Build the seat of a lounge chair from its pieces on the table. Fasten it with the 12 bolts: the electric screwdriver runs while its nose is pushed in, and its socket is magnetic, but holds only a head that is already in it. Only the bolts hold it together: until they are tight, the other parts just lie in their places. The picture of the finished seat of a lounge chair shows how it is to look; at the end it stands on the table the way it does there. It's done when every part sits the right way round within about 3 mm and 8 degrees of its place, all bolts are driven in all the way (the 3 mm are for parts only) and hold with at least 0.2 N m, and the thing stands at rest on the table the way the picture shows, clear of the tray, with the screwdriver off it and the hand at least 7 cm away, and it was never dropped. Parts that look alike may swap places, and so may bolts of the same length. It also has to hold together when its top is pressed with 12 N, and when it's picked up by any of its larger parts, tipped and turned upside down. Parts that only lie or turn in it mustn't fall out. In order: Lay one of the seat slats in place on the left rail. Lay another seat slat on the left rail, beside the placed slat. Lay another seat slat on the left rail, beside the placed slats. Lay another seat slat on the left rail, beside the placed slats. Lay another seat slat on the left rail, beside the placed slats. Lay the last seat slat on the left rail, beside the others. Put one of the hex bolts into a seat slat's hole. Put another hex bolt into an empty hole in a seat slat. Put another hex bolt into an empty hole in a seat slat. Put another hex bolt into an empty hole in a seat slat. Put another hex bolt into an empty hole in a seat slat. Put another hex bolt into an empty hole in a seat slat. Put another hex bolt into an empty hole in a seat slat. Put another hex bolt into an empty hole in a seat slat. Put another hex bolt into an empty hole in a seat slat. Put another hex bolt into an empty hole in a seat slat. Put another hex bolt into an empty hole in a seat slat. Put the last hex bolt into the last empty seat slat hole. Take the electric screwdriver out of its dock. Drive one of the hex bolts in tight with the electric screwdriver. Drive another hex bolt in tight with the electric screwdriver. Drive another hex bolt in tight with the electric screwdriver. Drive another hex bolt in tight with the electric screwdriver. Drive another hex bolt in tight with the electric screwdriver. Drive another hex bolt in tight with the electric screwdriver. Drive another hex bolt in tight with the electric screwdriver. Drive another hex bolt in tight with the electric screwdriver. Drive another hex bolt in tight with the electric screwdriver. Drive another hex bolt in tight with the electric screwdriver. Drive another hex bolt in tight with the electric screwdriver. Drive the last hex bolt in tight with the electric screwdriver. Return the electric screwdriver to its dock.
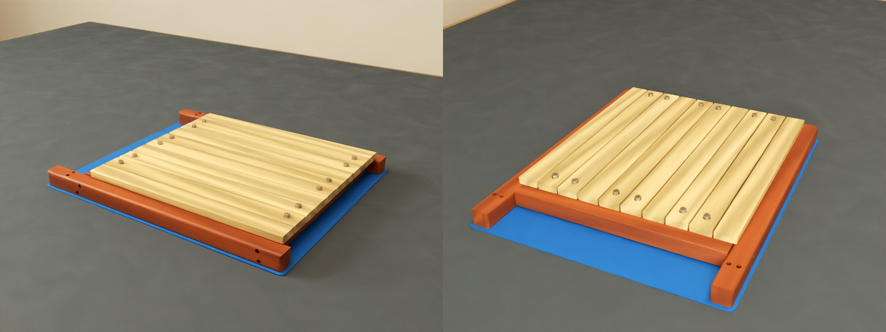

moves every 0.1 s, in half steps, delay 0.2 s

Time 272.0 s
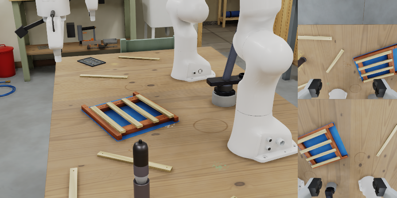C523 R446566612500600500479500598080e542489680 L437572502499600499480501598080e555494507

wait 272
R500500500500500500460 L500502500500498500460
R505504496493498500460 L503514492500492500460
R513510492486496500462 L506532483500480500460
R521520485473494501500 L511558469500464500473
R529528478463490502500 L513580458500452500500
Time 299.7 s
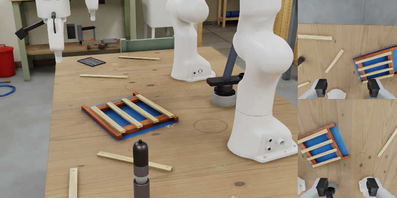C523 R446566611500600497479503598053e542489680 L438574501499600499476501597056e555494506

R532534476457488503500 L516590450500444500500
R534534474455488504500 L514590445500440500500
R536534474453490503500 L514592445500440500500
R535534475454490501500 L517596444500440500500
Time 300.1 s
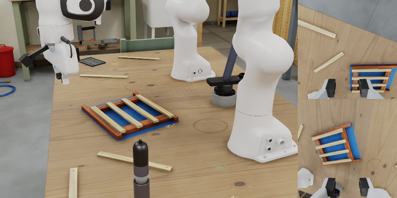C523 R452572607500596471471528592037e547489684 L440590492500600499443501582036e552495505

R537534476456490502500 L517594449499442502500
R537534476455490504500 L514594449499442502500
R537536476456490502500 L514596449500442500500
R536536478456488502500 L516598450500442500500
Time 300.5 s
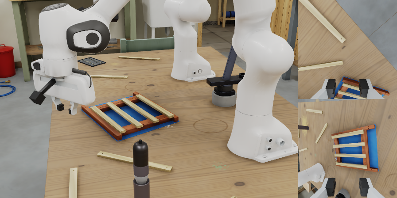C523 R460579601503581442464555575037e548489688 L444609481500600499413500550036e546499502

R536534478456488502500 L514598452499442502500
R536532478456488502500 L512598455499442502500
R536532478456488502500 L510590463500448500500
R536534478456488502500 L508576474500456500500
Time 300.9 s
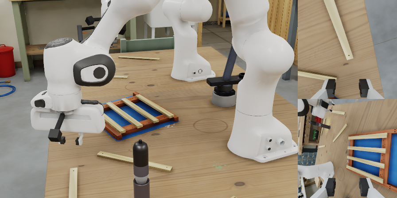C523 R467587596507558419457575550037e544489689 L447630471500600499400500509036e536505499

R536532478454490501500 L504554486499474502500
R538532479455488499500 L501534496
R536530481454488501500 L499514502
R534530481457488500500
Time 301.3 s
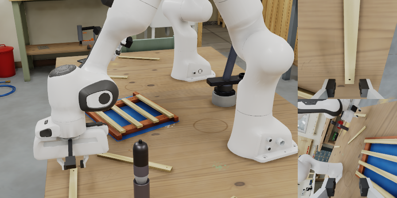C523 R475594592513530406453586521037e537489682 L448644466500600500402500482036e527513497

R530524484466490501500 L500500500
R521516490476494501500
R510508495487496498500
R503504499494498498500
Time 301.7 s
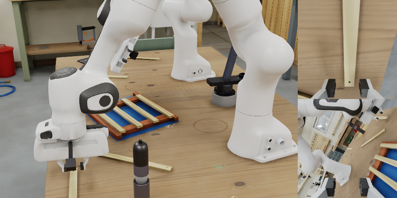C523 R481599588520504402450587494037e526493669 L448645467500600499402500483036e526514497

R500500500
hold
hold
hold
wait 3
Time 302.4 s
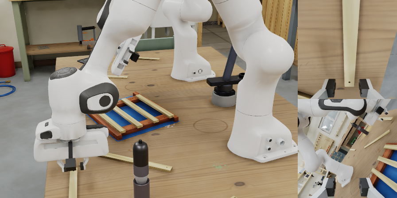C523 R482600588521500402451587489037e522495666 L448645467500600499402500483036e526514497

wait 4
L497506501
L496512499
L494524498
L494528498500498500500
L497530501
L500524500500500500500
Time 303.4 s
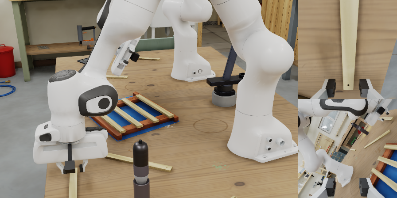C523 R482600588521500402451587489037e522495666 L447647466500600499402500483036e524516496

L501514498
L500508500
hold
hold
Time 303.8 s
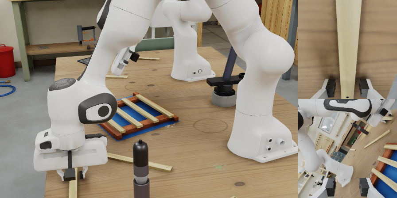C523 R482600588521500402451587489037e522495666 L447653466500600500402500482036e522519496

hold
hold
L500500500500500500464e497500508
hold
hold
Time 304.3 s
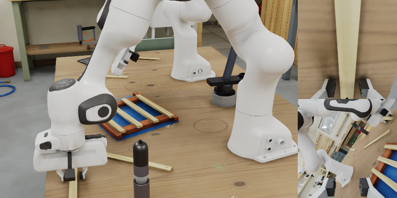C523 R482600588521500402451587489037e522495666 L447653466500600500402500482036e521519496

L501500498
hold
hold
hold
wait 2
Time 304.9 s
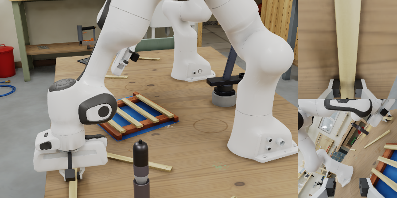C523 R482600588521500402451587489037e522495666 L447653466500600500402500482021e521519497

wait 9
L500492500
L500482500
L501464506503496495500
L504450512510490488500
L506434535519482481500
L509424559525476476500
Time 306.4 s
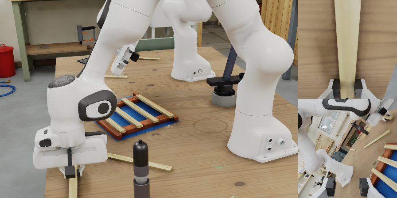C523 R482600588521500402451587489037e522495666 L447650467501600500402501481021e523517497

L512424580529474474500
L516432589532474473500
L519442596536474474500
L518442597537472476500
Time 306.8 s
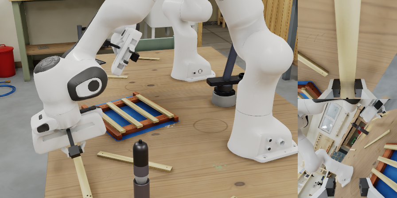C523 R482600588521500402451587489037e522495666 L449635477515597517408520467021e529511499

L515442601539472477500
L513442601539472480500
L512444603541472481500
L513444601540472483500
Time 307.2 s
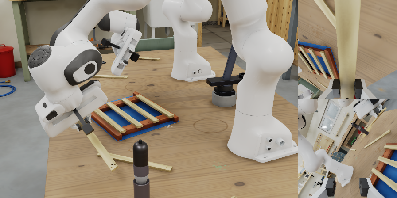C523 R482600588521500402451587489037e522495666 L453623497524586544421544458021e533507499

L512444603540472486500
L510442602543472490500
L511442600542472491500
L512440599543472492500
